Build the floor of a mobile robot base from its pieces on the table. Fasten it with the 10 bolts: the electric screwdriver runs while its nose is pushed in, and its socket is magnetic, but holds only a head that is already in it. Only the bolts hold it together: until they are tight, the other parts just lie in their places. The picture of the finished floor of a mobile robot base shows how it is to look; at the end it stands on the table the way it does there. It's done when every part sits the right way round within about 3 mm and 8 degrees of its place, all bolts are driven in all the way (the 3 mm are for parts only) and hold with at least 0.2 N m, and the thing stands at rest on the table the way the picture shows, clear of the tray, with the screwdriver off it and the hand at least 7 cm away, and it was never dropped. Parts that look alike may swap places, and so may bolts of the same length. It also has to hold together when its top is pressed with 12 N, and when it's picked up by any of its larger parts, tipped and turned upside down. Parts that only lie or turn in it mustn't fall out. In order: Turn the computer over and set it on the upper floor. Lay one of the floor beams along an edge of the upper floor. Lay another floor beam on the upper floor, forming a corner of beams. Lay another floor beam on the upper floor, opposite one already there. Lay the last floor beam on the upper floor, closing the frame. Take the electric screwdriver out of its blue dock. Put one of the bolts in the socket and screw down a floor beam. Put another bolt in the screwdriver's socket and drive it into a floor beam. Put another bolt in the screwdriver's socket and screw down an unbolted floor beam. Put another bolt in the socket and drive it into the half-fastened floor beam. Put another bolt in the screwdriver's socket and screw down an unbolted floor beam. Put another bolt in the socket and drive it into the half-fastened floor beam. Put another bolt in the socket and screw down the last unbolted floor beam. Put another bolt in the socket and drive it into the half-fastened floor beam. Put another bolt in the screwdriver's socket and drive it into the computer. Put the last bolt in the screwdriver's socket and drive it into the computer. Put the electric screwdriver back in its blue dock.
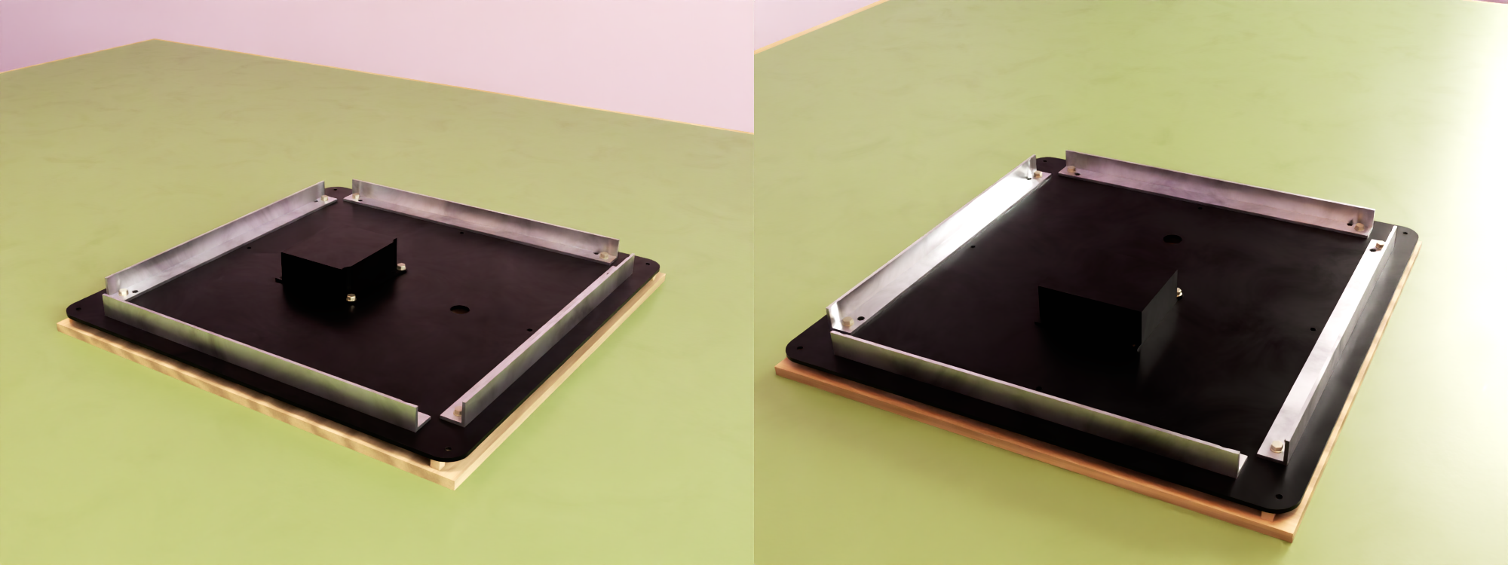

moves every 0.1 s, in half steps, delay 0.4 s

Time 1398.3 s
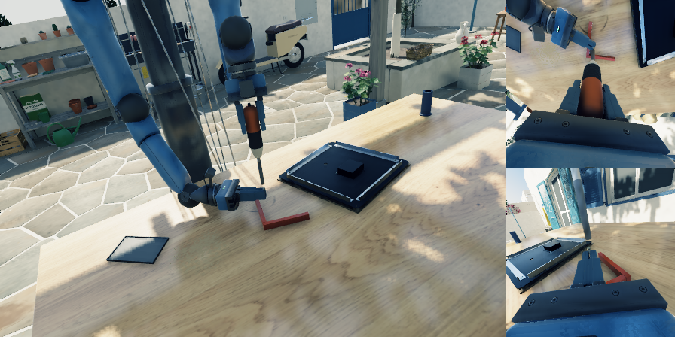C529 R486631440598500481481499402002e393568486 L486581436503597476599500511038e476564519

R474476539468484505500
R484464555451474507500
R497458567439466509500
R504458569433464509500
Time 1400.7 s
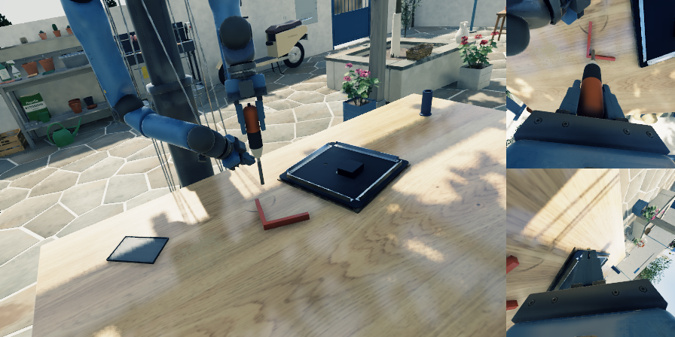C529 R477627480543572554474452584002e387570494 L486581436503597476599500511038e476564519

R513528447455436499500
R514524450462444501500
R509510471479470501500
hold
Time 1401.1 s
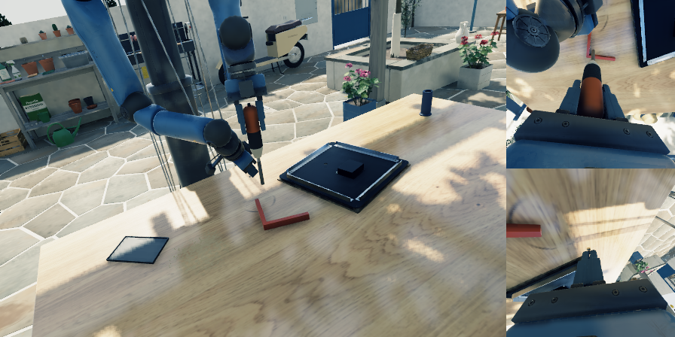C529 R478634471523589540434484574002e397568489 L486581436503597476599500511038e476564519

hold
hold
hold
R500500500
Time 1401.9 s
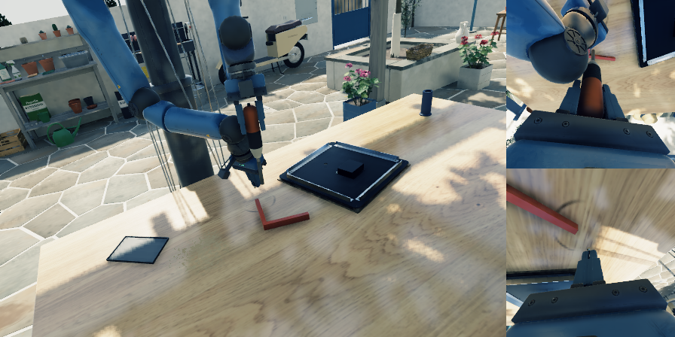C529 R480637464514595529417495556002e403566486 L485581436503597476599500511038e476564519

hold
hold
hold
hold
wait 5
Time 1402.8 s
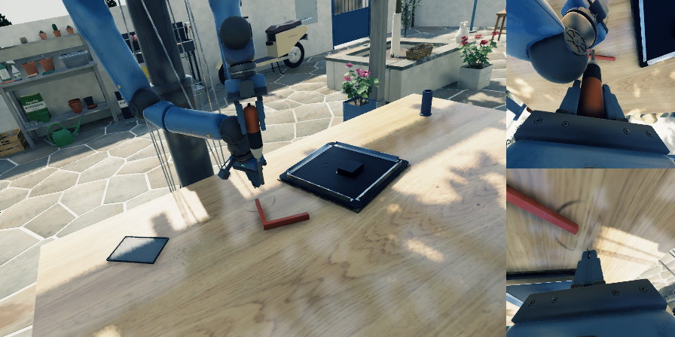C529 R480637464514595529417495556002e403566486 L486581436503597476599500511038e476564519

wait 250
R501500504502504499500
R503500508506508500500
R503500514513516502500
R508498527528534501500
R514498538539548501500
R514498539543552501500
R513498536546554503500
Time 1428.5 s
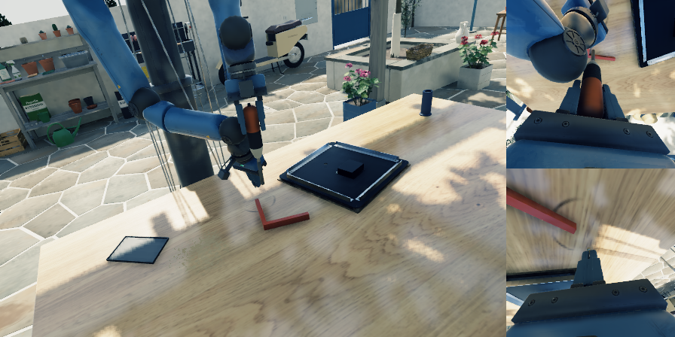C529 R480638466515593533421491561002e403566486 L486581436503597476599500511038e476564519

R513496531546552505500
R515492524547552506500
R518488519548550508500
R516484514550548508500
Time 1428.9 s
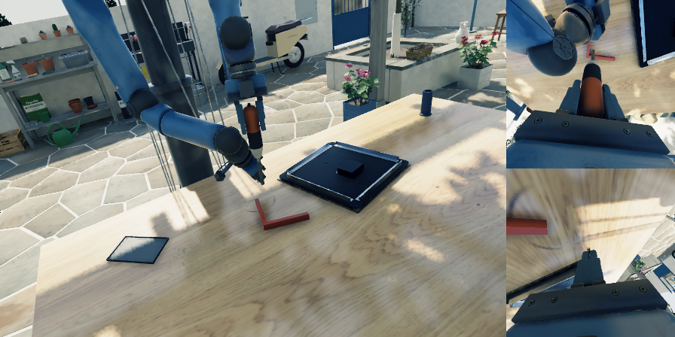C529 R483637474531580552450467580002e401566485 L486581436503597476599500511038e476564519

R513482508550548509500
R514484503551548511500
R512484498551546511500
R510482492553544511500
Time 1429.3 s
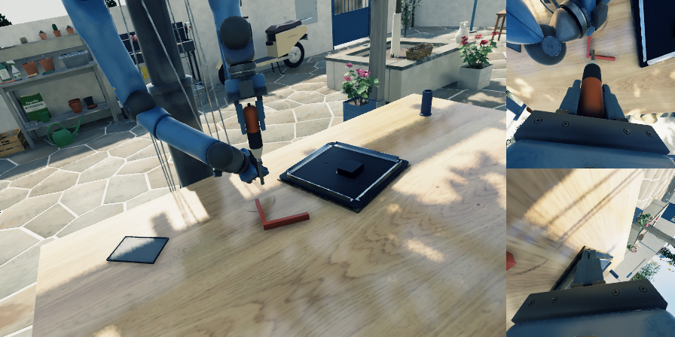C529 R487635478549561562484436575002e399567485 L486581436503597476599500511038e476564519

R510482486553544511500
R510482480555542510500
R506484476557540509500
R502486471557540509500
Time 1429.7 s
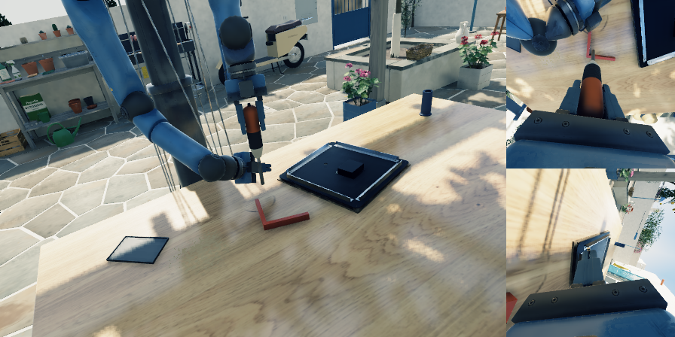C529 R490632478565544562511413549002e397567485 L486581436503597476599500511038e476564519

R499488467556540507500
R495490463558538507500
R494492460558536507500
R491496458560536506500
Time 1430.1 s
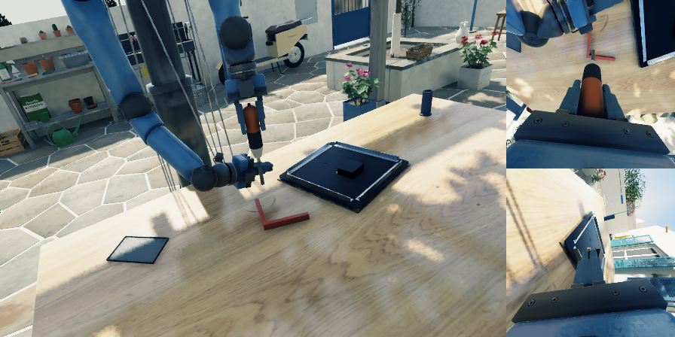C529 R492628472583523551529404496002e394568486 L486581436503597476599500511038e476564519

R489498457559536504500
R484502455560534502500
R479506454561534499500
R476510451561534499500
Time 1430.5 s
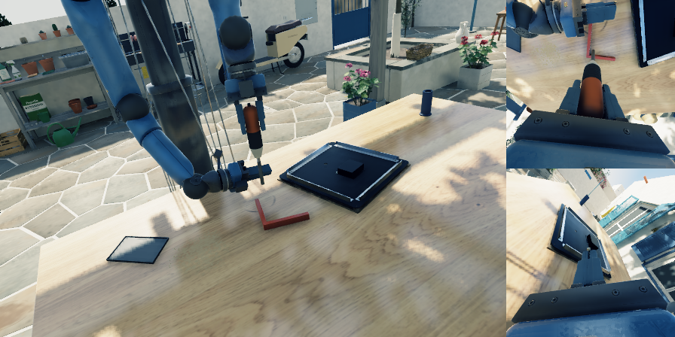C529 R491626465593510535527416452002e392568487 L486581436503597476599500511038e476564519

R472514451561534497500
R470514451559532498500
R472514453554530497500
R485510459544526497500
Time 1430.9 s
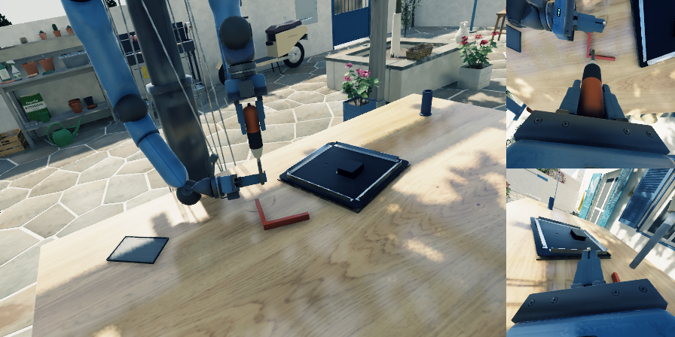C529 R486628453600500508507455411002e390569488 L486581436503597476599500511038e476564519

R507506472527516499500
R524502483513508500500
R529500492
R522500496
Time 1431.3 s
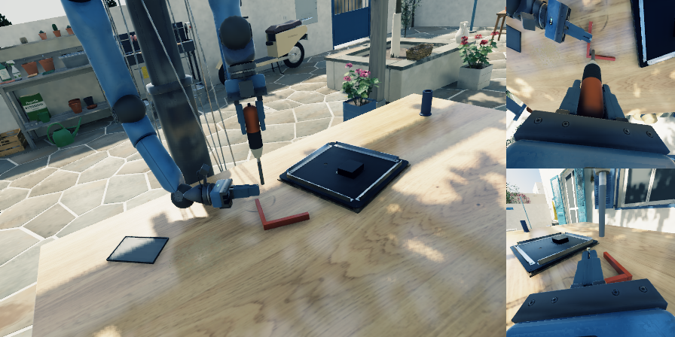C529 R481631443599499487487491401002e388569489 L486581436503597476599500511038e476564519

hold
R501498502
hold
hold
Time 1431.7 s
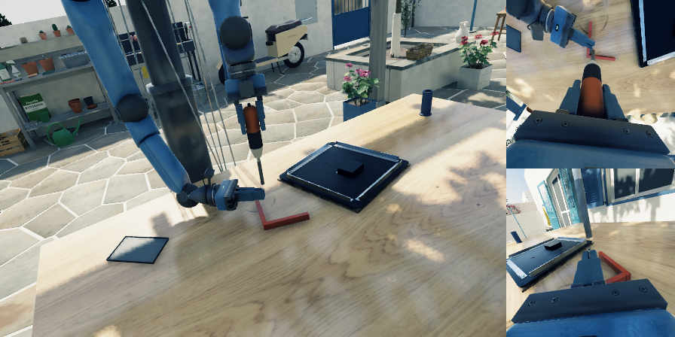C529 R486631440598500482482500402002e393568485 L486581436503597476599500511038e476564519

hold
hold
hold
hold
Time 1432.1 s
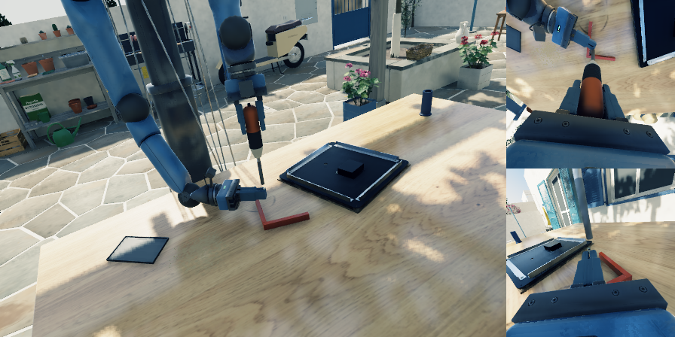C529 R486631440598500482482500402002e393568486 L485581436503597476599500511038e476564519

hold
hold
hold
hold
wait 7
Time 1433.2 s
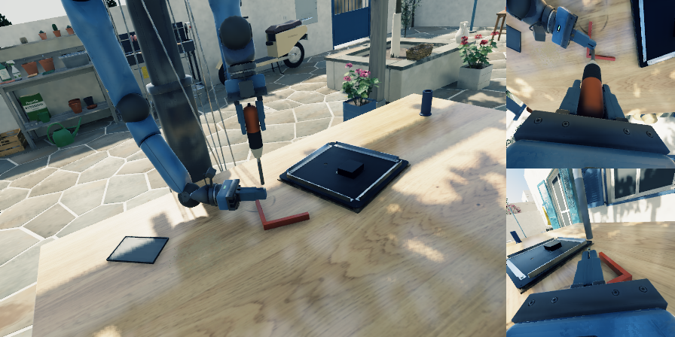C529 R486631440598500482482499402002e393568486 L486581436503597476599500511038e476564519

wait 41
L499500504
L501504508
L502506510
L500508506
L499506503
R500498500 L498504501
hold
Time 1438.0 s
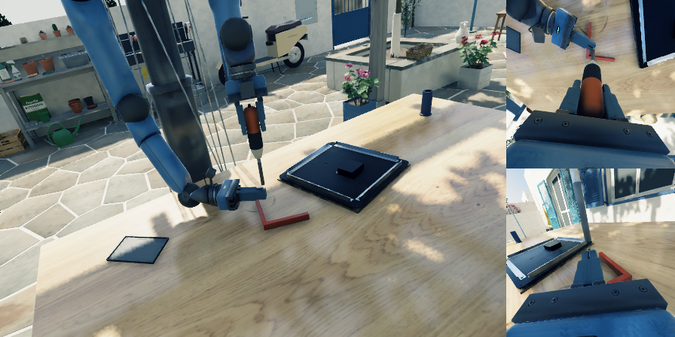C529 R486631440598500482482499402002e393568486 L486582437503597476599500511038e476565521

hold
hold
hold
hold
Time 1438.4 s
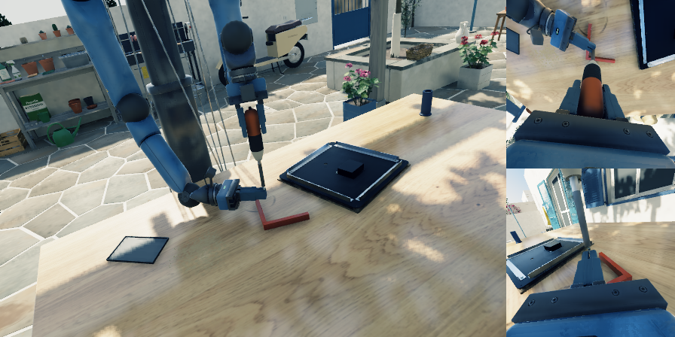C529 R486631440598500482482499402002e393568486 L486584438503597476599500511038e476565521

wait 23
L500500500
L500504500
L501506502
L501506502
R498498501 L501506502
L500508500
L498508501
